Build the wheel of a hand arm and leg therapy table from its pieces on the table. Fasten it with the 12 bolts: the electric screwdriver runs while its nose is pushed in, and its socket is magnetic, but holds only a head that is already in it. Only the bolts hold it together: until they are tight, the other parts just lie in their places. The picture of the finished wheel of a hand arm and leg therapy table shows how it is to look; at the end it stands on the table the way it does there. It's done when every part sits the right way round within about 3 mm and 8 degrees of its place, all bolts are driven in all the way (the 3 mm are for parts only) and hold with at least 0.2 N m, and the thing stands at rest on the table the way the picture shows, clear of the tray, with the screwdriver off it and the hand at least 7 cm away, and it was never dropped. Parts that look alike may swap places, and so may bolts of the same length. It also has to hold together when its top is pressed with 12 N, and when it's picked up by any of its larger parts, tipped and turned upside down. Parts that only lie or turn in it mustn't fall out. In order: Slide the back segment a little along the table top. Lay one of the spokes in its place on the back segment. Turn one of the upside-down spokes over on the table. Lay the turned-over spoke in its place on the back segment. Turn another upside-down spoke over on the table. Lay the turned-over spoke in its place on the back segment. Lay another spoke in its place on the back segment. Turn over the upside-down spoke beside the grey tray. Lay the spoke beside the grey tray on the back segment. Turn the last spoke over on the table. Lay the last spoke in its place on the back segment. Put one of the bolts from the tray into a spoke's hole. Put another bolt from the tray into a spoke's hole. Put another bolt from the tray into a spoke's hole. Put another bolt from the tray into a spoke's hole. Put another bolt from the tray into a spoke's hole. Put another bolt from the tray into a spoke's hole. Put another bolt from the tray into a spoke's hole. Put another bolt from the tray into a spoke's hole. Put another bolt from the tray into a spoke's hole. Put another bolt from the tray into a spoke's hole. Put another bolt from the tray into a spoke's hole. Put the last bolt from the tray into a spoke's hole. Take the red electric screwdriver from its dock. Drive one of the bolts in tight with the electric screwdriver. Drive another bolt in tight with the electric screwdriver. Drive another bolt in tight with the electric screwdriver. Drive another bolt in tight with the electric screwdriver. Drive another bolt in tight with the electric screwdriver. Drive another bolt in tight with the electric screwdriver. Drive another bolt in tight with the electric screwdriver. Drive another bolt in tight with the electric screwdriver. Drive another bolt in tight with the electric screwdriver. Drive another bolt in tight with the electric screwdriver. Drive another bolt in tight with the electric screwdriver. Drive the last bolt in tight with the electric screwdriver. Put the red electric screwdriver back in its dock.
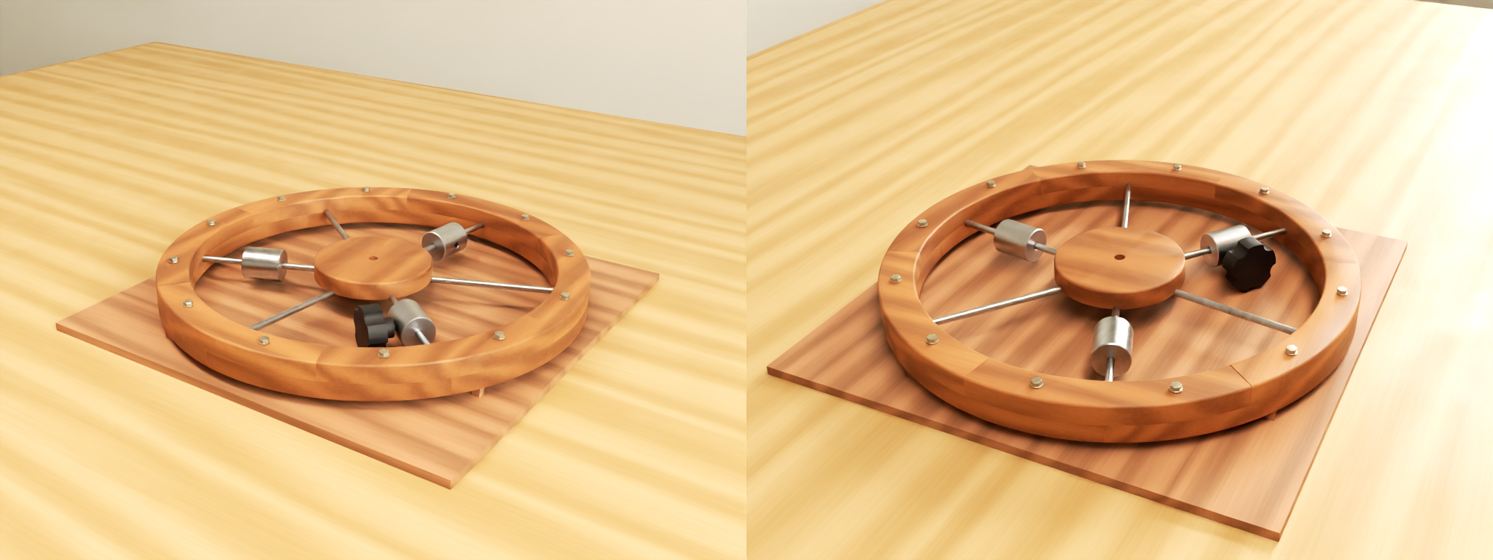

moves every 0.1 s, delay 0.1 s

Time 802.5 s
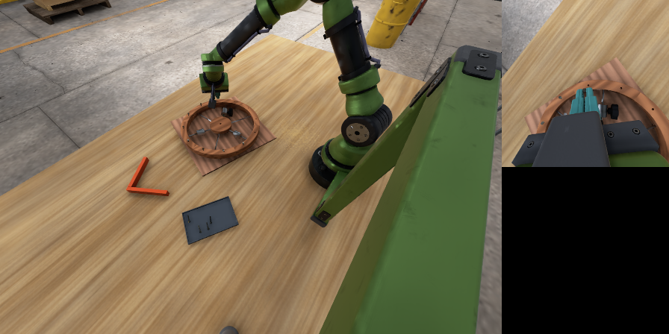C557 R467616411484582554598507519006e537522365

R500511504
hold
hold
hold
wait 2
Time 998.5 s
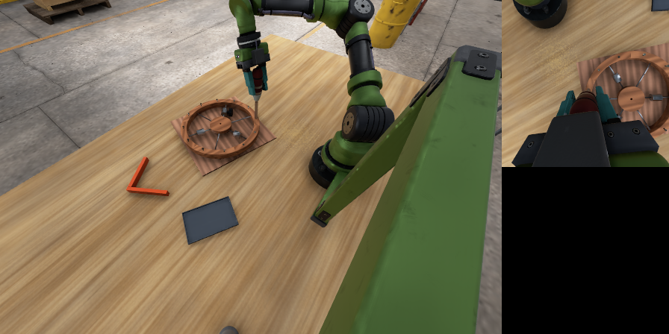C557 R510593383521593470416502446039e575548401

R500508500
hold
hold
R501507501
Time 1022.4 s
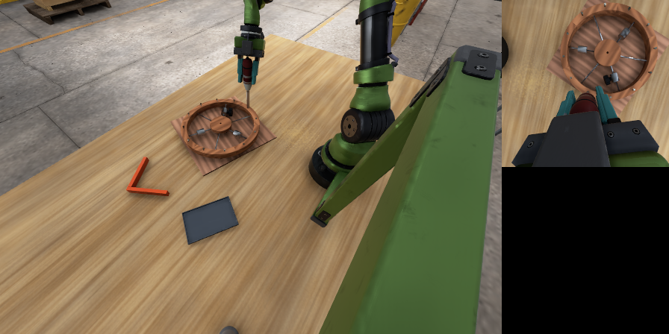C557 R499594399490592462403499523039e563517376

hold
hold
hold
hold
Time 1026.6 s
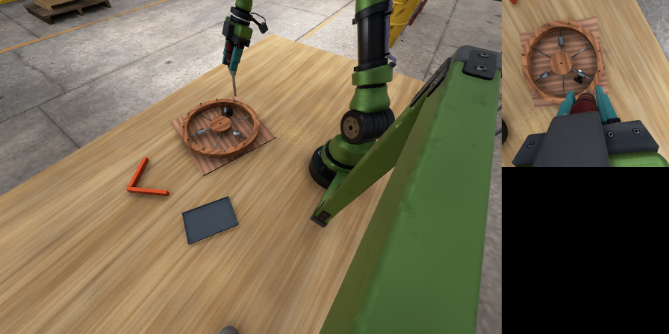C557 R482586411467592480446499584039e558516372

R500499501500500500500
hold
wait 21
R500504500499500501500
R500509500499500502500
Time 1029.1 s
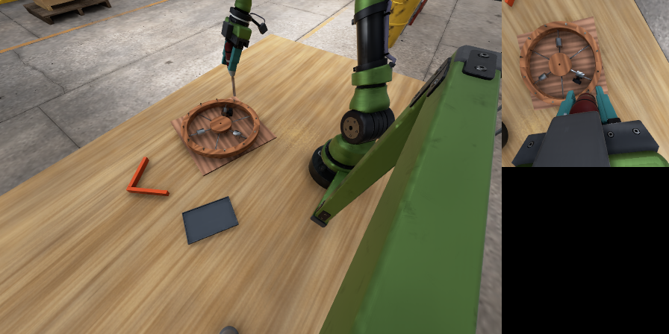C557 R482586411467592480447499584039e558516373

R500512501
R500511500
R500509500
R500507500
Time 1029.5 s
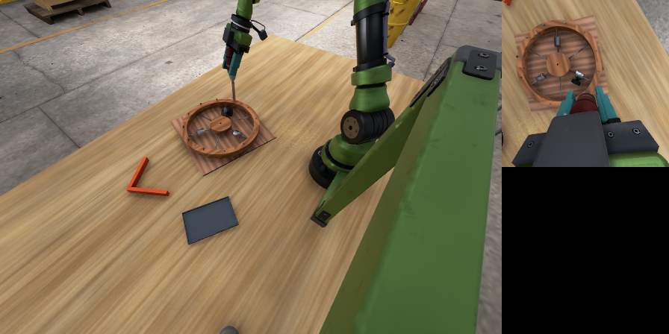C557 R482591411465591480447498584039e559517374

R501509499
R501508499
R501506500
R500506500
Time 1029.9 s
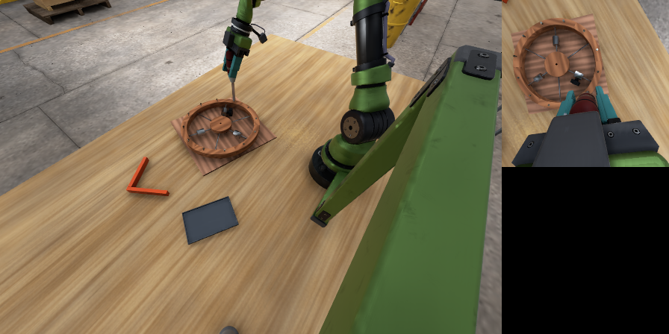C557 R482593411465591480447498585039e559517374

R500507499
R501508499
hold
R501509499
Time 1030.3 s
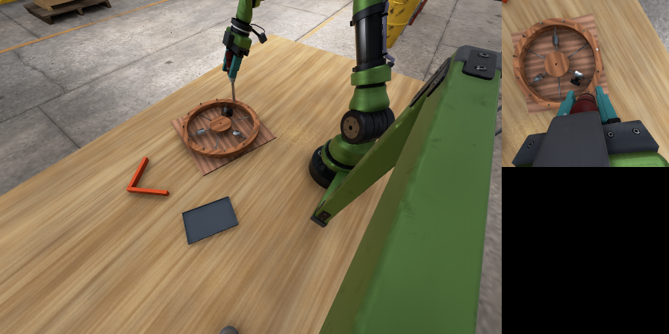C557 R482593411465591480447498585039e558518374

hold
hold
hold
hold
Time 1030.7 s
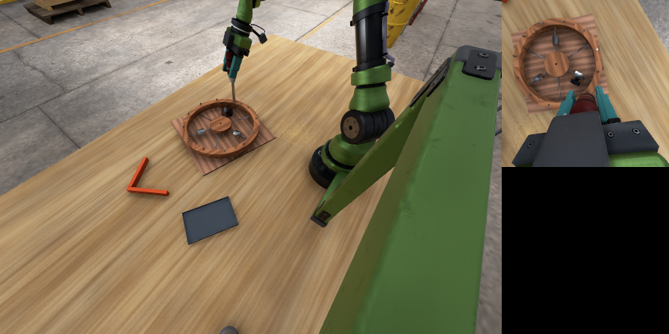C557 R482593411465591480447498585039e558518374

hold
hold
R501509500
hold
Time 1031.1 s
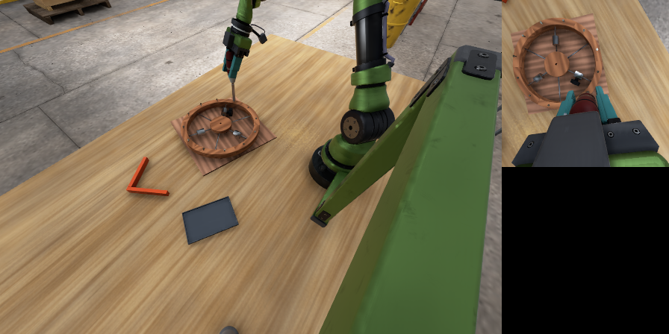C557 R482593411465591480447498585039e558518374

hold
hold
hold
hold
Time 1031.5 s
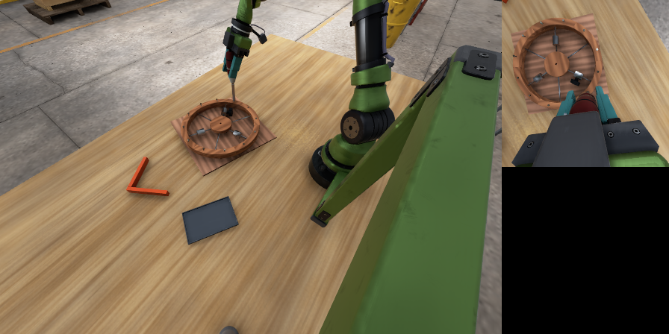C557 R482593411465591480447498585039e558518375

hold
R501509499
hold
hold
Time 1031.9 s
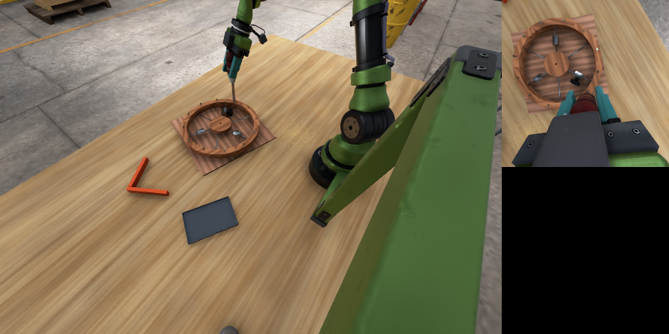C557 R482593411465591480447498585039e558518374

hold
hold
hold
R501509500
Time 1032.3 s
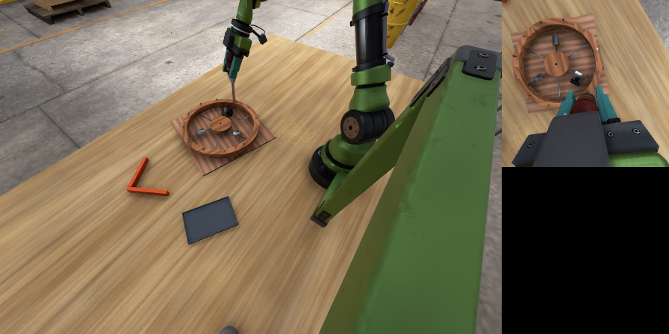C557 R482593411465591480447498585039e558518374

hold
hold
R501509499
hold
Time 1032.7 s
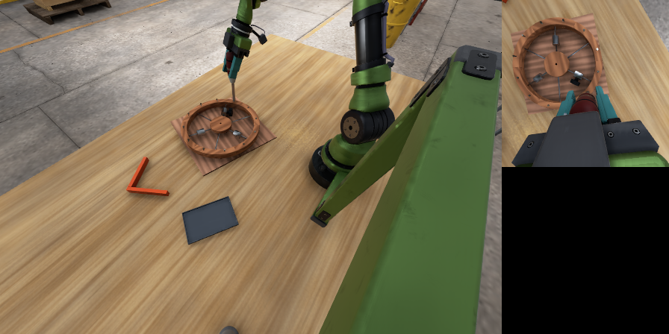C557 R482593411465591479447498585039e558518375

hold
hold
hold
R501509499
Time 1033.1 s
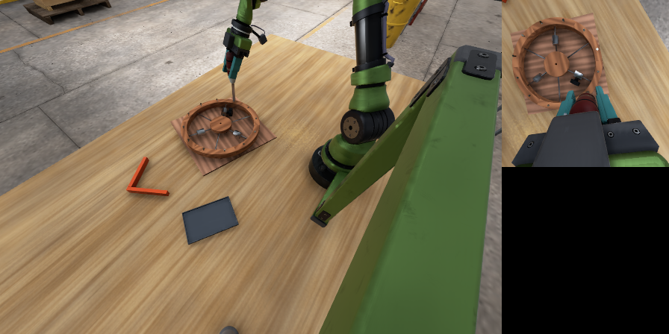C557 R482593411465591480447498585039e558518375

hold
hold
hold
R501509500
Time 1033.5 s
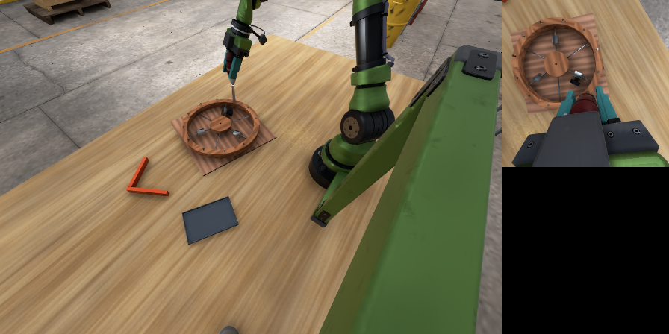C557 R482594411465591480447498585039e558518375

hold
hold
R501509499
hold
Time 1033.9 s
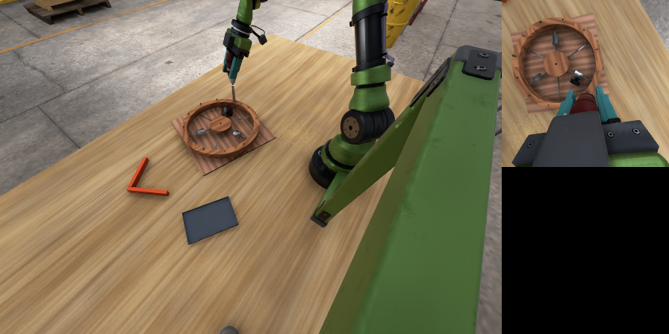C557 R482594411465591480447498585039e558518375

hold
hold
hold
R501509499
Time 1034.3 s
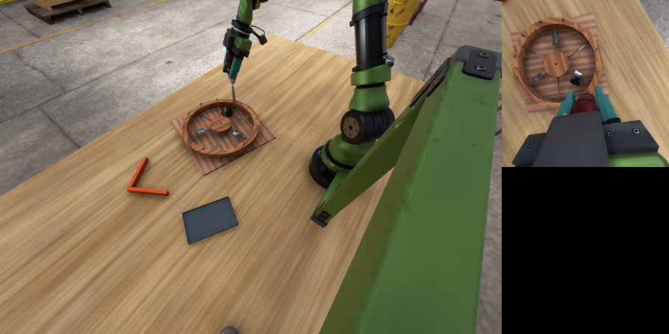C557 R482594411465591480447498585039e558518375

hold
hold
hold
R501509500
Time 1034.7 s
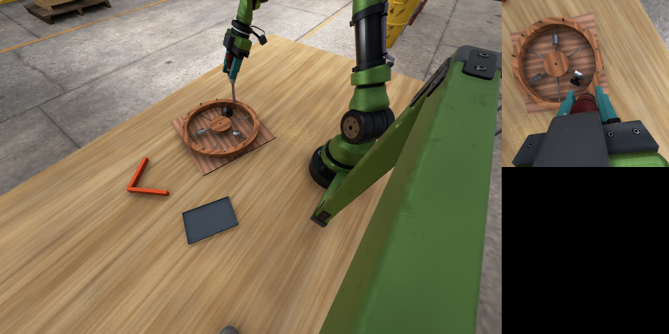C557 R482594411465591480447498585039e558518375

hold
hold
R501509499
hold
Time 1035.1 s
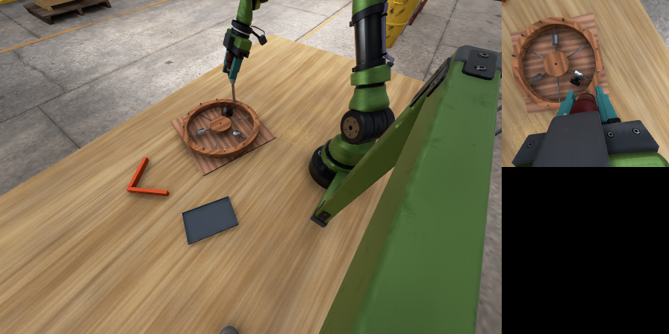C557 R482594411465591479447499585039e558518375

hold
hold
hold
R501509499
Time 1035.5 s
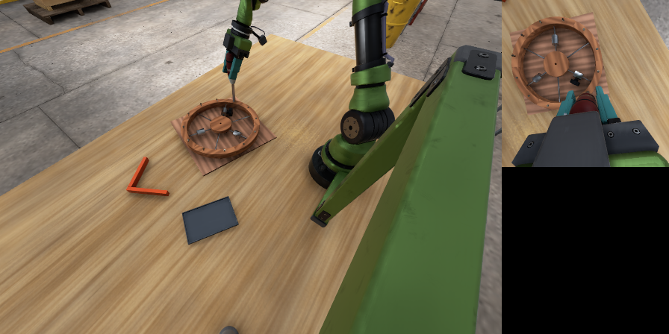C557 R482594411465591480447498585039e558518375

hold
hold
hold
hold
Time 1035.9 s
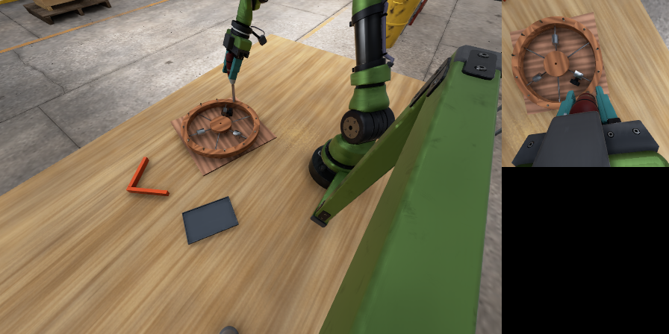C557 R482594411465591480446498584039e558518375

hold
hold
hold
hold
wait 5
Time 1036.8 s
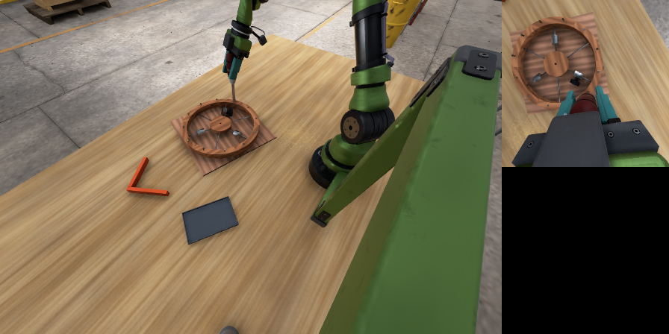C557 R482594411465591480447498585039e558518375

hold
hold
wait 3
Re493500497
hold
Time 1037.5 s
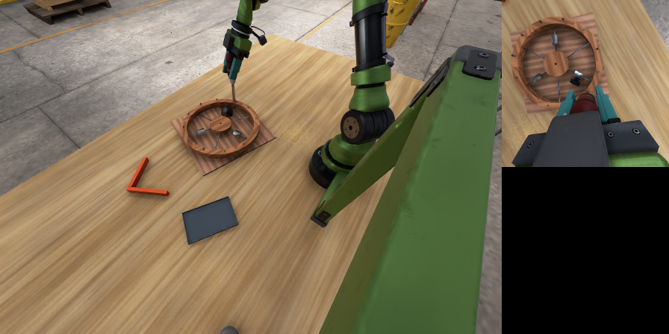C557 R482594411465591480447498585039e557518374

R501510499
hold
hold
hold
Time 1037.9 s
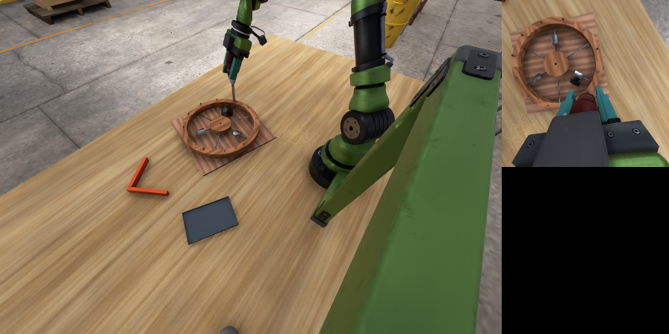C557 R482594411465591480447498585039e557517373

hold
hold
hold
hold
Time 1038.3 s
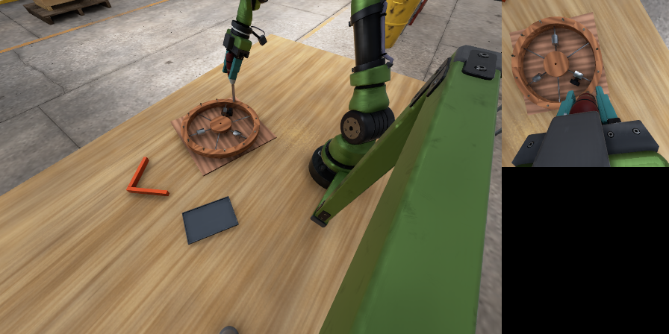C557 R482594411465591480447498585039e557517373

hold
hold
hold
hold
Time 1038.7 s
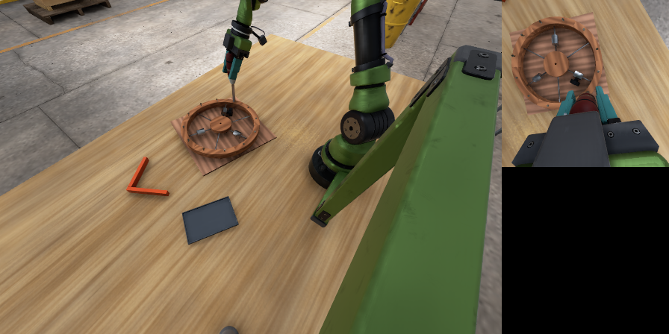C557 R482594411465591480447498585039e557517373

hold
hold
hold
hold
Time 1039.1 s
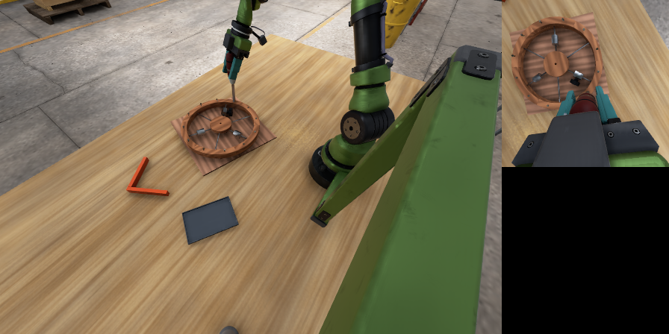C557 R482594411465591480447498585039e557517373

hold
hold
hold
hold
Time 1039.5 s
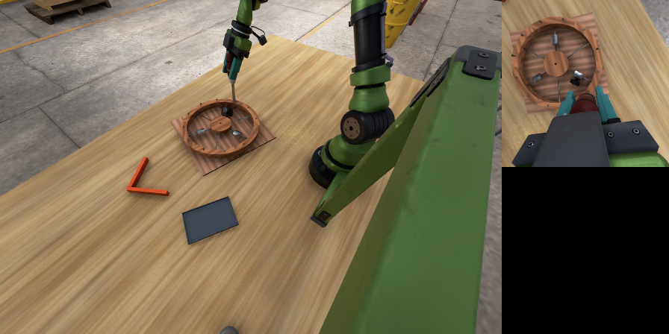C557 R482594411465591480447498585039e557517373

hold
hold
hold
hold
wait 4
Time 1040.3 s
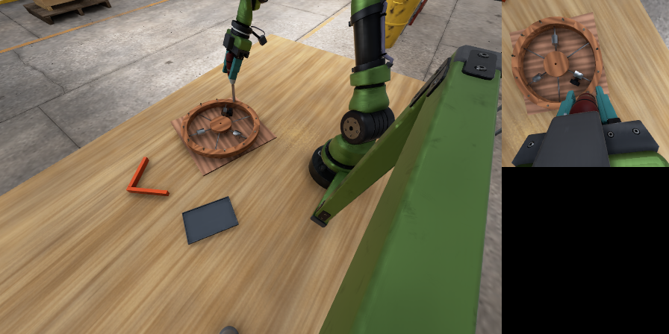C557 R482594411465591480447498585039e557517373

hold
hold
hold
hold
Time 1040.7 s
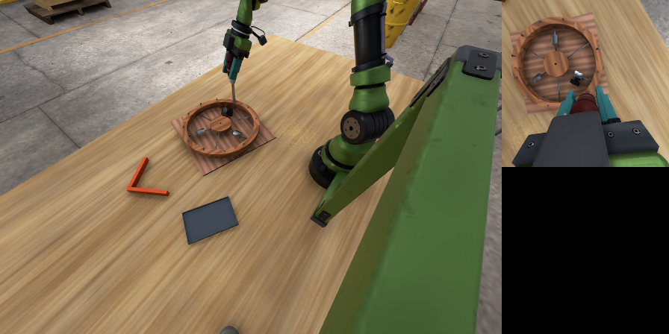C557 R482594411465591480447498585039e557517373

hold
hold
hold
hold
hold
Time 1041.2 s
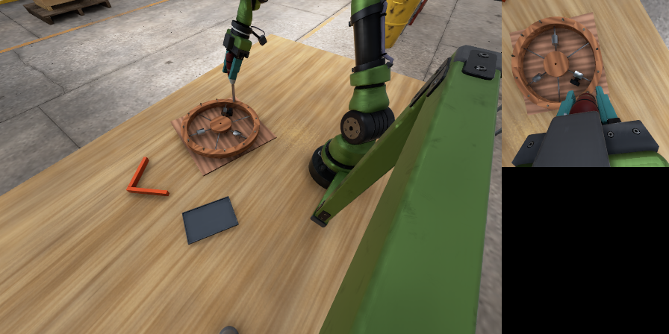C557 R482594411465591480447498585039e557517373

hold
hold
hold
hold
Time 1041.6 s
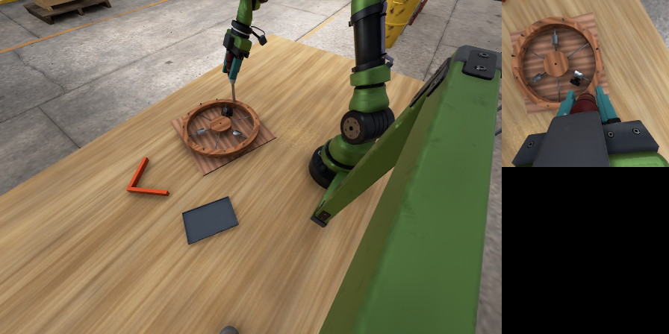C557 R482594411465591480447498585039e557517373

hold
hold
hold
hold
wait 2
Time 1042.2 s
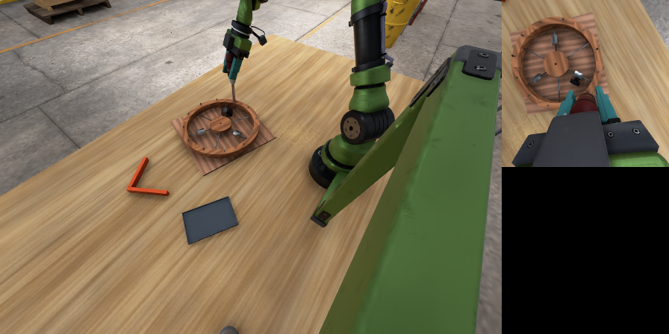C557 R482594411465591480447498585039e557517373

hold
hold
hold
hold
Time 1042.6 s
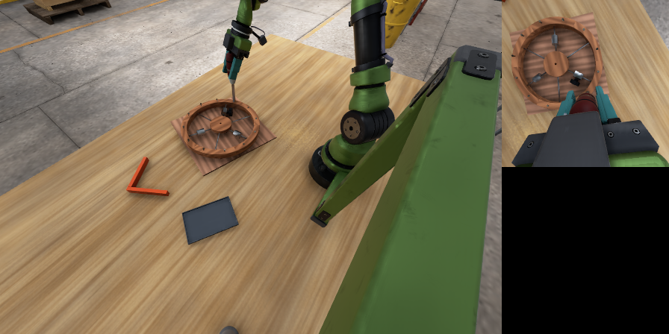C557 R482594411465591480447498585039e557517373

hold
hold
hold
R502507499
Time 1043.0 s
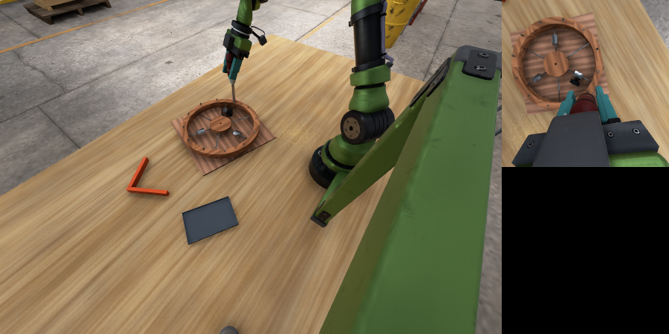C557 R482594411465591480447498585039e557517373

R501502499
R501497499
R501492499
R501488499
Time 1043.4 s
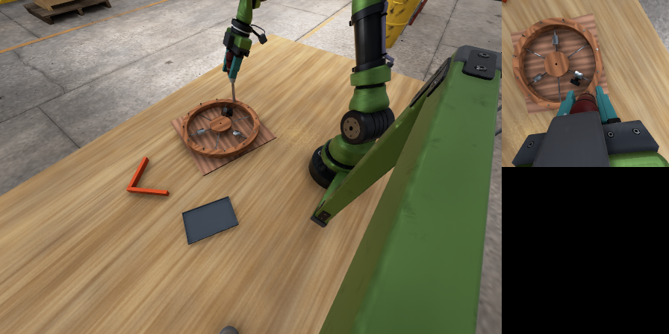C557 R482592411465591480447498585039e557517373

R498482499
R491484500
R478489501
R469493502
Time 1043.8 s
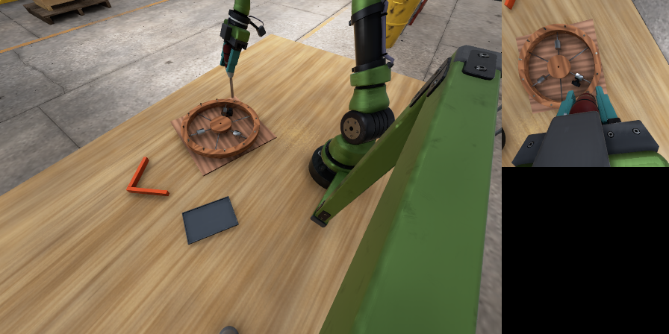C557 R478587411466592479447499584039e555518373

R466494502
R470495502
R478499501
R487501501
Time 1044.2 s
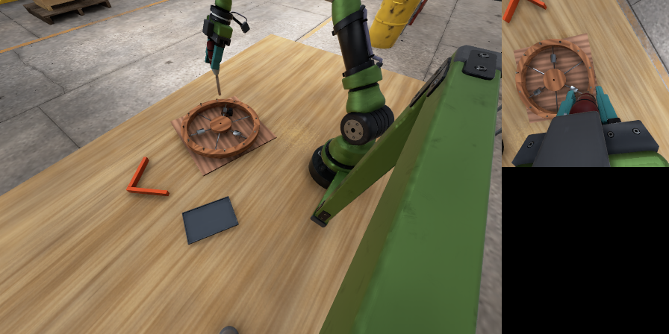C557 R464586412466592479446499584039e546524376

R494501501
hold
hold
hold
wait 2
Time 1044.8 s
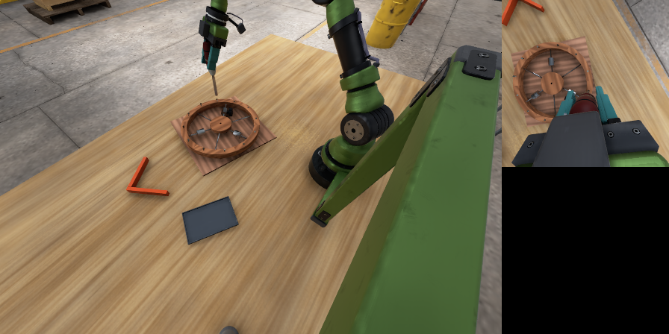C557 R463586412465592479447499584039e545525377

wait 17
R500501500
R499506501
R499511501
R500512501500500501500
R501510501
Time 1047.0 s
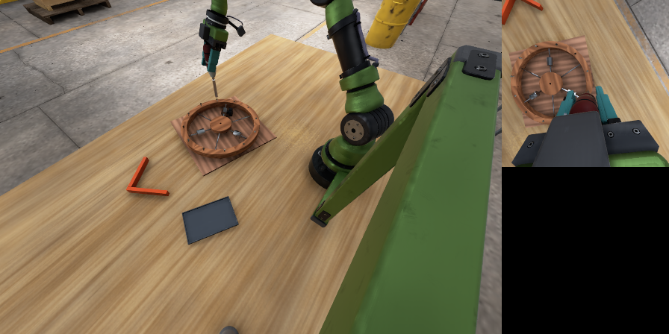C557 R463590412465591479447498584039e545526378

R501508500
R500507500
R500508499
R500510499499500500500
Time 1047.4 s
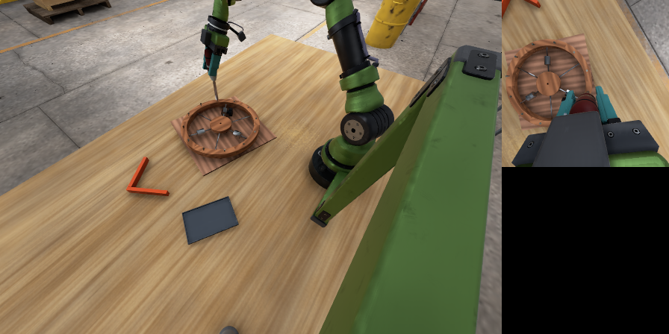C557 R463592413465591480447498585039e545526378

R500509499
hold
R500509499
R500510499
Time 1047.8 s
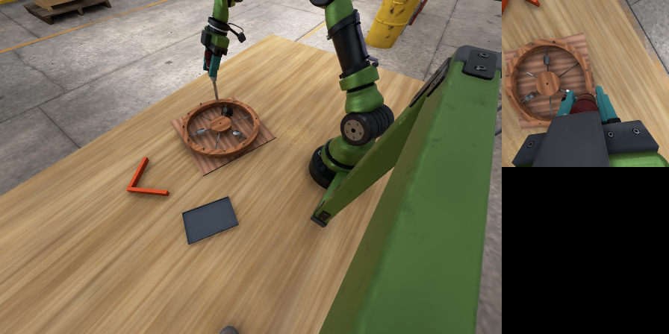C557 R463593413465591480447498585039e545526378

hold
hold
R500510499
hold
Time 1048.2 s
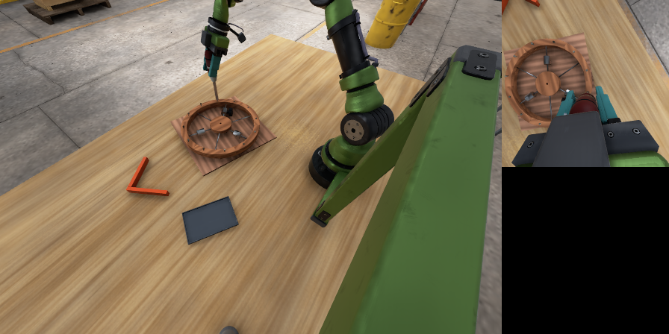C557 R463593413465591480447498585039e545526378

hold
R500511499
hold
R501510499
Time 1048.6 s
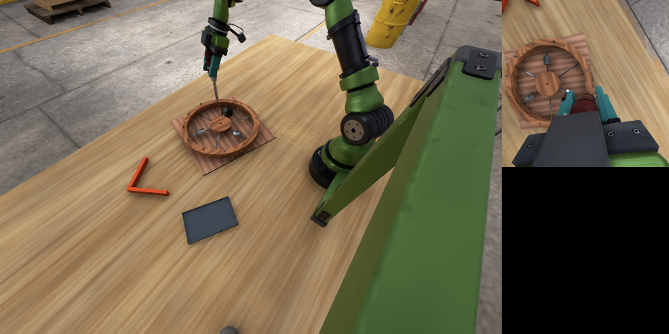C557 R463593413465591480447498585039e545526378

hold
hold
R500511499
hold
